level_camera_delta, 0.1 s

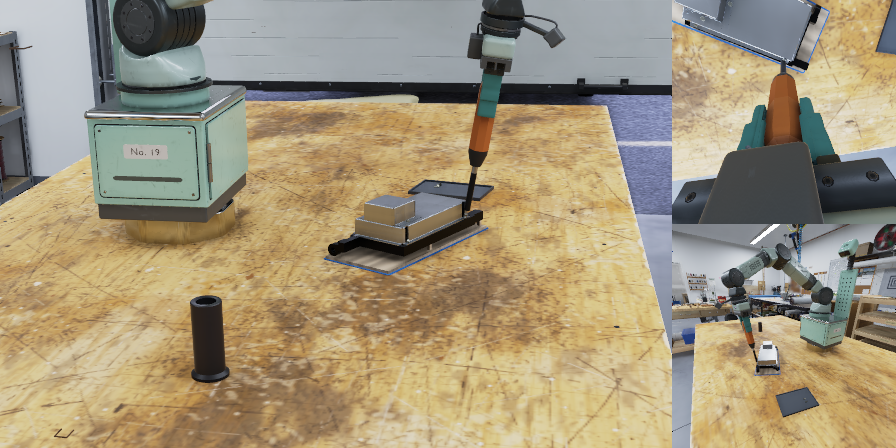R 241 337 1712, -13 98 12, 13 -11 99, 32. Camera 570, -1 30 95, 100 2 0

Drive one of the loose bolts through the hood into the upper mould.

R500504500500500500468
